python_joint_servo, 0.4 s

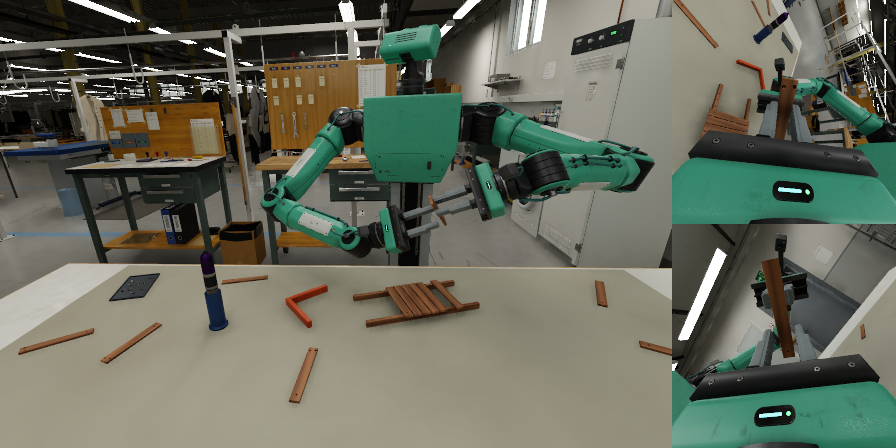R joints 49 27 -75 92 14 38 -84, 550 96 259, 4 91 41, 64 29 -71, 32. L joints 64 52 -65 101 131 -53 -12, 587 114 299, -1 -92 -38, -64 -29 71, 19. Torso joints 648. Base. Camera 1326 106 515, -90 -29 -33, -30 95 -4
right.servo_j([0.862, 0.464, -1.312, 1.606, 0.237, 0.659, -1.458])
right.gripper.move(0.032)
left.servo_j([1.121, 0.900, -1.134, 1.763, 2.278, -0.926, -0.205])
left.gripper.move(0.019)
torso.move(0.648)
base.move(0.000, 0.000, 0.000)

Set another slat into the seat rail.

right.servo_j([0.867, 0.441, -1.309, 1.602, 0.234, 0.639, -1.456])
left.gripper.move(0.000)
